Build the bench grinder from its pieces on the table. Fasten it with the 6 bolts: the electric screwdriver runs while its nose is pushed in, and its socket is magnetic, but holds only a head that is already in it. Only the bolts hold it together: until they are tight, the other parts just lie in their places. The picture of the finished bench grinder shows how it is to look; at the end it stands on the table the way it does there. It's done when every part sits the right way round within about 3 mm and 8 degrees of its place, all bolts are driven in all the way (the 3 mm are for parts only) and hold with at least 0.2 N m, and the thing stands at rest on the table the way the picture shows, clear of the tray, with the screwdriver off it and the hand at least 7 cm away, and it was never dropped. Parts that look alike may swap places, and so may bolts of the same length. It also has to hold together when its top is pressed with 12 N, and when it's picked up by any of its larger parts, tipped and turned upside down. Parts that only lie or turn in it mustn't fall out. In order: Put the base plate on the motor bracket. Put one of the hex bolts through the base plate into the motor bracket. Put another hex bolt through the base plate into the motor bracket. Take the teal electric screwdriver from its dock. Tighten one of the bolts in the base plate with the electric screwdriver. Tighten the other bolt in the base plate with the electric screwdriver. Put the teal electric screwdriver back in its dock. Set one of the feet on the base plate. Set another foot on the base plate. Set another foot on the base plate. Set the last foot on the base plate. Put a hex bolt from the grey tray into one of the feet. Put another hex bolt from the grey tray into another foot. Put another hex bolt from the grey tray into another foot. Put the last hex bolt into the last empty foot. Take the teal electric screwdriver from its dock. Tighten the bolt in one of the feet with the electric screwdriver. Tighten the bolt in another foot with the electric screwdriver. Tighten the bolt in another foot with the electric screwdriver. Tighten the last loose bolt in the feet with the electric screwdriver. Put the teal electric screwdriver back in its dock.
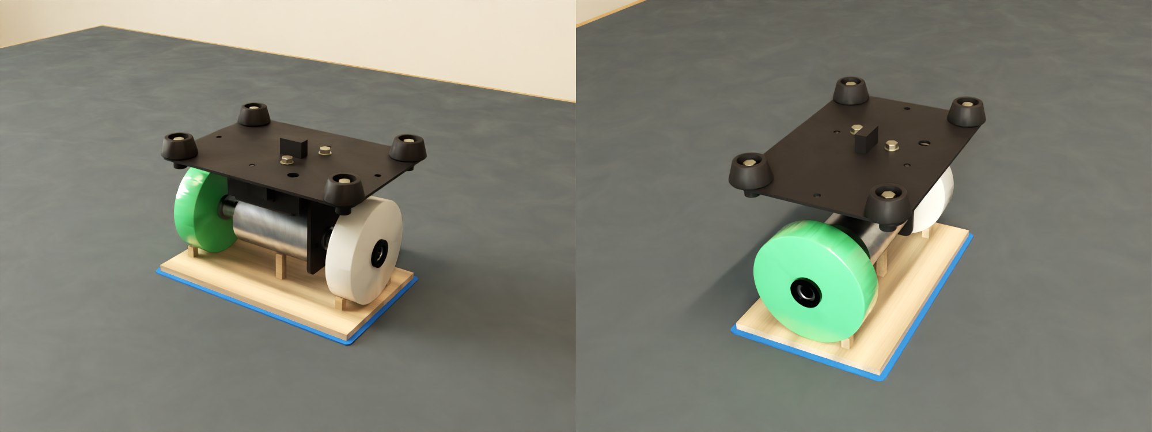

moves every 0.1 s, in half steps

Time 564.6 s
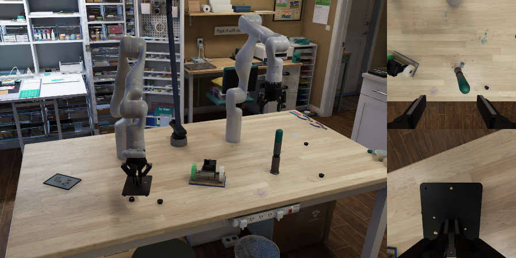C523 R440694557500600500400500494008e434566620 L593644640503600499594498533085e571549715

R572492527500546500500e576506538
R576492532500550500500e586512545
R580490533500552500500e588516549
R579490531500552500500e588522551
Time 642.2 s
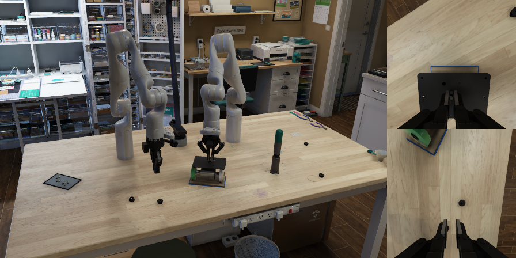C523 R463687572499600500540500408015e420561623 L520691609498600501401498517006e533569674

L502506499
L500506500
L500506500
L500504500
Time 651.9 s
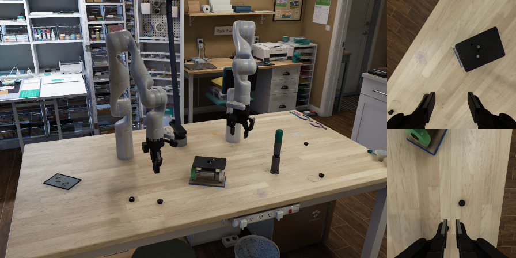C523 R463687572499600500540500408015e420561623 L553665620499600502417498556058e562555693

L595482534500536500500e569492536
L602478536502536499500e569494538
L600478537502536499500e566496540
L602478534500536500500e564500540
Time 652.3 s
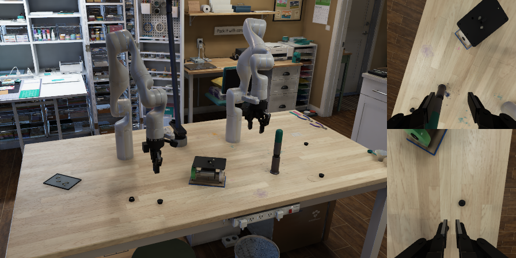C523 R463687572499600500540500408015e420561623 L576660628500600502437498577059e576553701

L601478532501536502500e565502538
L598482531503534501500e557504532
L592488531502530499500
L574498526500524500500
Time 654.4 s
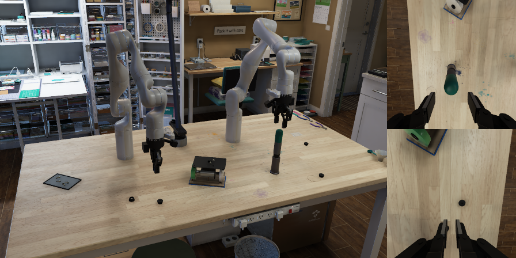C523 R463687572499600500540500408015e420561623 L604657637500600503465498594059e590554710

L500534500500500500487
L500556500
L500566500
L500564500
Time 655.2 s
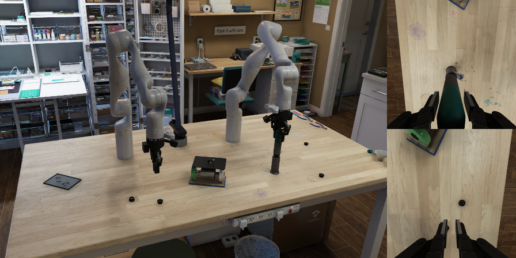C523 R463687572499600500540500408015e420561623 L605676637500600503465497594046e595557704

L500512500
hold
L500502500
hold
hold
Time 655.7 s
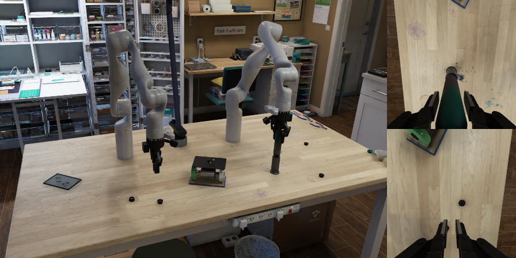C523 R463687572499600500540500408015e420561623 L605678637500600503465498594046e595558703

L500500500
Le486496496
hold
hold
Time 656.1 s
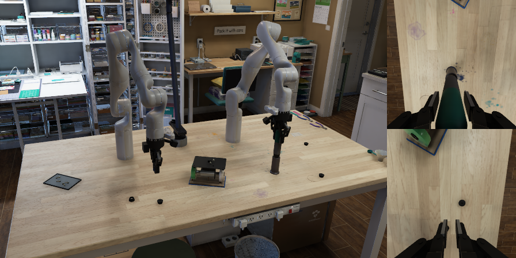C523 R463687572499600500540500408015e420561623 L605678637500600503465498594046e594557703

hold
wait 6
L500500500500500500460
L500500500500500500460
L500500500500500500460
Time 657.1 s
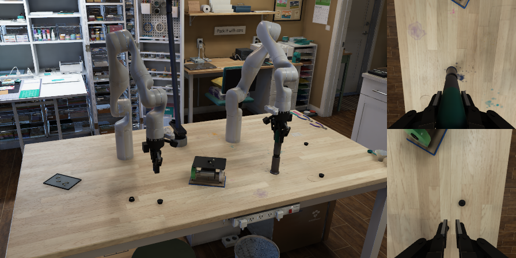C523 R463687572499600500540500408015e420561623 L605678637500600503465498594036e593557703

L500500500500500500464
L500498500
L500482500
L500458500
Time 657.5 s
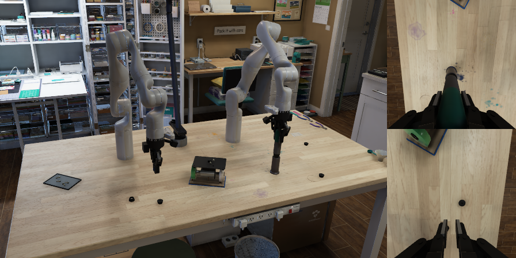C523 R463687572499600500540500408015e420561623 L604676637500600503465497594036e593557703

L500424500
L499400498
L500388500
L497386497
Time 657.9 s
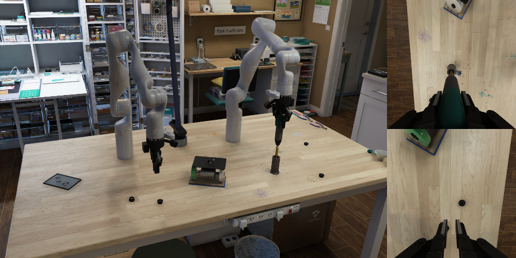C523 R463687572499600500540500408015e420561623 L604656637500600502465498594036e588553709

L467408490
L432434480
L403468475
L397488475
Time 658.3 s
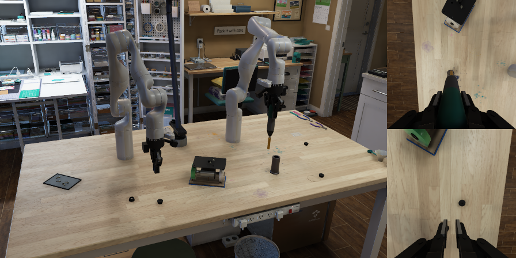C523 R463687572499600500540500408015e420561623 L590644633501600503465498594036e582552710

L391500475
L389500475
L391500475
L393500474
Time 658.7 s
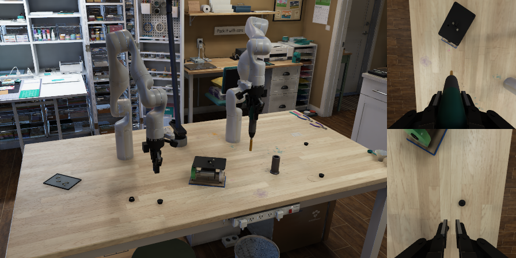C523 R463687572499600500540500408015e420561623 L567645628501600503465498594036e578552705

L395498473
L393498474
L395500475
L400504478
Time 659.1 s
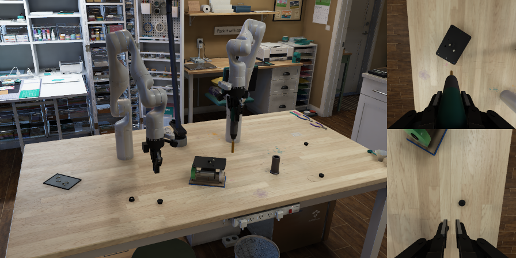C523 R463687572499600500540500408015e420561623 L545645623501600503465497594036e573555696

L413510480
L423514483
L441516486
L456514489
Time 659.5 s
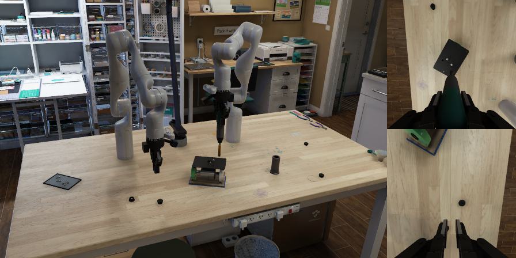C523 R463687572499600500540500408015e420561623 L530649620501600503465498594036e568558687

L477506493
hold
hold
hold
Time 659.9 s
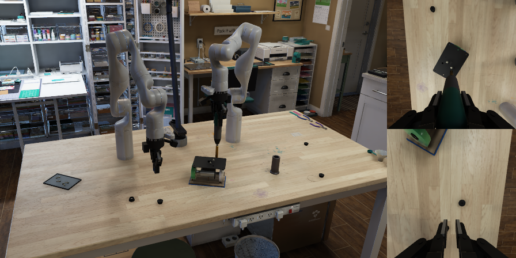C523 R463687572499600500540500408015e420561623 L528649619500600503465498594036e567558686

L500498500
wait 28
L492500496
L485502494
L483504493
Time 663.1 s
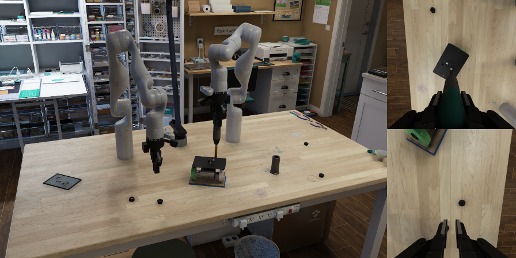C523 R463687572499600500540500408015e420561623 L527650618500600503465498594036e567559684

L485504494
L490502495
hold
hold
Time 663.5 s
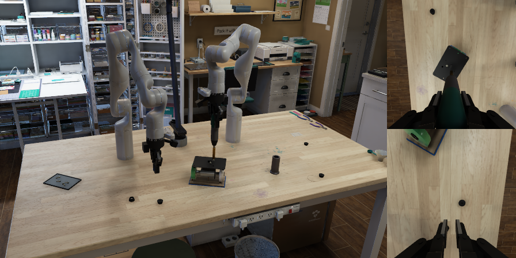C523 R463687572499600500540500408015e420561623 L525651617501600503465498594036e566560683

L500500500
L500502500
L500502500
L501502502
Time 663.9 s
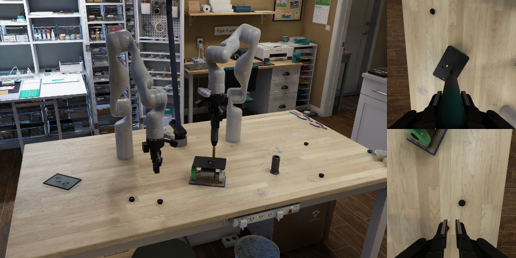C523 R463687572499600500540500408015e420561623 L525651617500600503465498594036e566560683

L501502502
hold
L500504500
hold
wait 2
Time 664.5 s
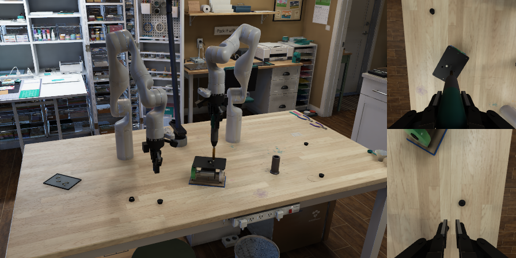C523 R463687572499600500540500408015e420561623 L525652618500600503465498594036e566560683

hold
Le492496507
hold
hold
hold
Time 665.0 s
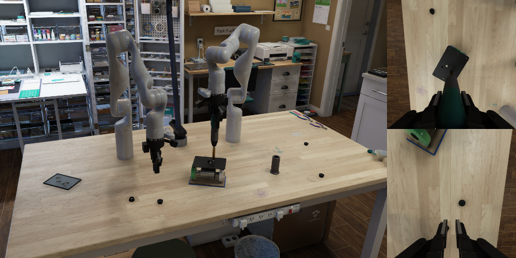C523 R463687572499600500540500408015e420561623 L525652618500600503465497594036e565559683

L498504501
L500508500
L500512500
L500514500
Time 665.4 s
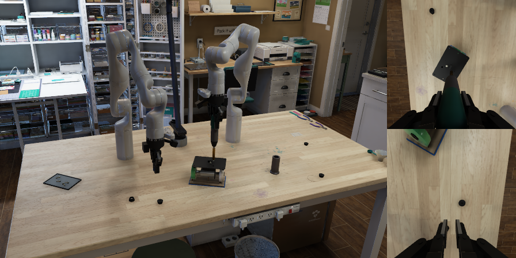C523 R463687572499600500540500408015e420561623 L525652618500600503465498594036e564559683

L500514500
L501514502
hold
hold
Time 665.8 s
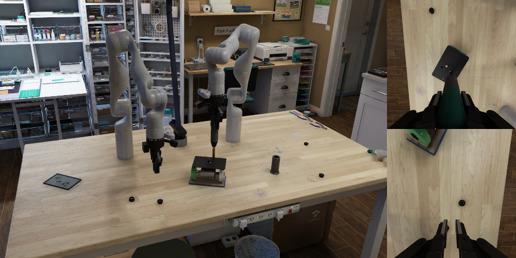C523 R463687572499600500540500408015e420561623 L525653617500600503465498594036e564559683

L501516502
hold
hold
L500510500
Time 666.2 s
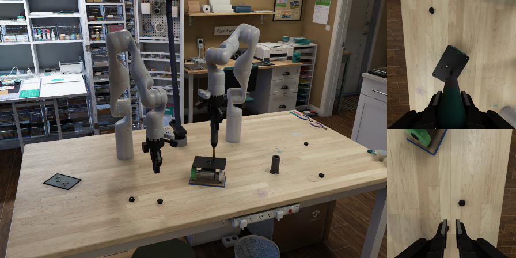C523 R463687572499600500540500408015e420561623 L525653618500600503465498594036e564559683

L500512500
hold
L500512500
hold
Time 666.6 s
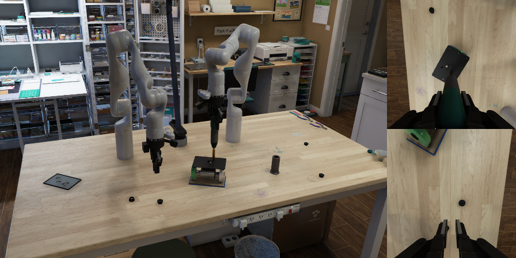C523 R463687572499600500540500408015e420561623 L525654618500600503465498594036e564559683

L500512500
L500514500
hold
hold
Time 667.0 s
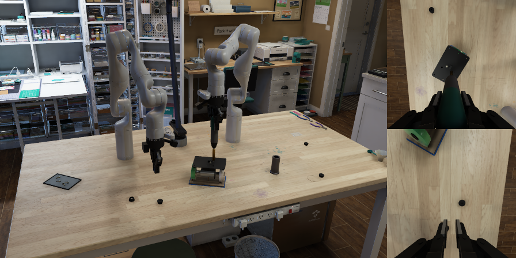C523 R463687572499600500540500408015e420561623 L524654618501600503465498594036e564559683

L500514500
hold
L500516500
hold
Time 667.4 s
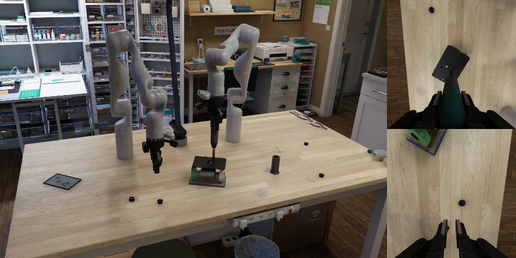C523 R463687572499600500540500408015e420561623 L524654618501600503465498594036e564560683

hold
L503516501
hold
hold
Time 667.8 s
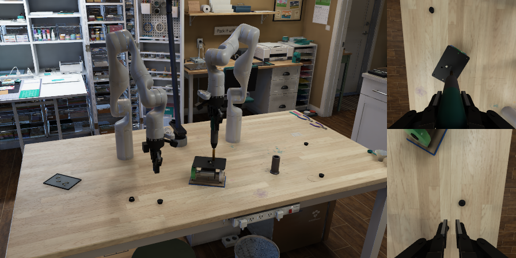C523 R463687572499600500540500408015e420561623 L525654618500600503465498594036e564559683

L500516500
hold
hold
hold
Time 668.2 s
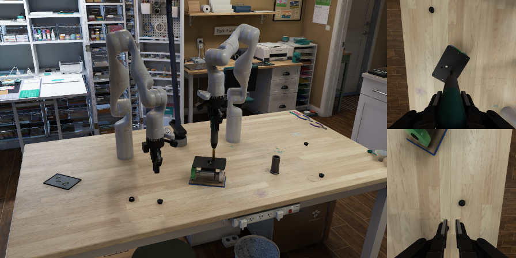C523 R463687572499600500540500408015e420561623 L524654618501600503465498594036e564560683

hold
hold
hold
hold
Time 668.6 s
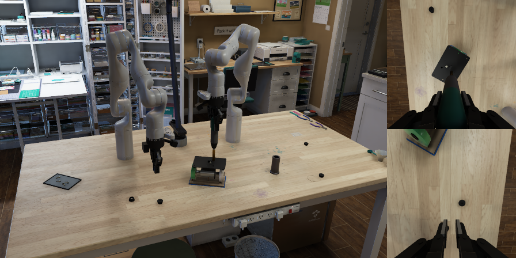C523 R463687572499600500540500408015e420561623 L524655618501600503465498594036e564560683

hold
hold
hold
hold
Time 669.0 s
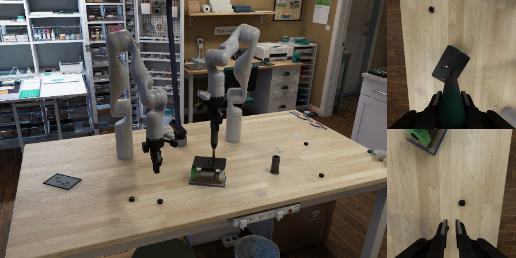C523 R463687572499600500540500408015e420561623 L525655618501600503465498594036e564560683

hold
hold
hold
hold
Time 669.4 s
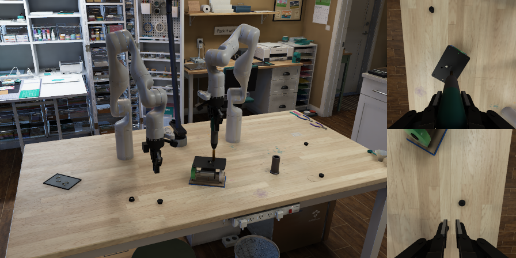C523 R463687572499600500540500408015e420561623 L525655618500600503465498594036e564560683

hold
hold
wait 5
Le477494512
hold
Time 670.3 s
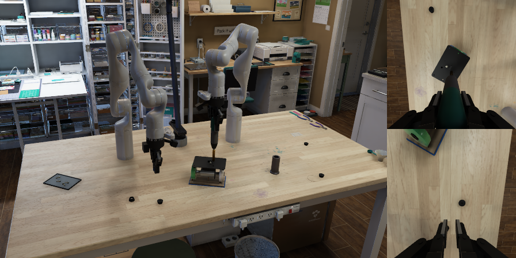C523 R463687572499600500540500408015e420561623 L525655618500600503465497594036e563559684

hold
hold
L501506502
L501494502
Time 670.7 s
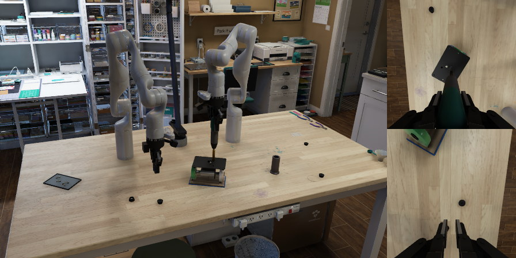C523 R463687572499600500540500408015e420561623 L525655618500600503465498594036e561559684

L501478502
L499462498500502500500
L497456490
L491476478500506500500
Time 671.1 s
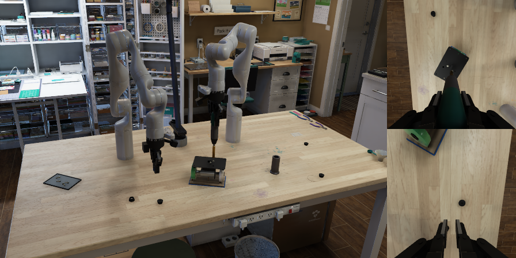C523 R463687572499600500540500408015e420561623 L524648616500600502466498594036e561558685

L491504478
L493504485
hold
hold
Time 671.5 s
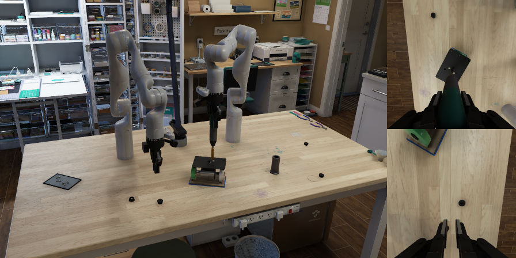C523 R463687572499600500540500408015e420561623 L523649614500600503468498595036e560560681

hold
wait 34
L499500496
L492502490
L489504485
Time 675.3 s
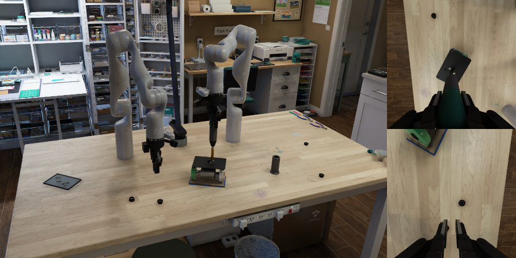C523 R463687572499600500540500408015e420561623 L523650613500600502468498595036e560561681

L489504485
L492502488
hold
hold
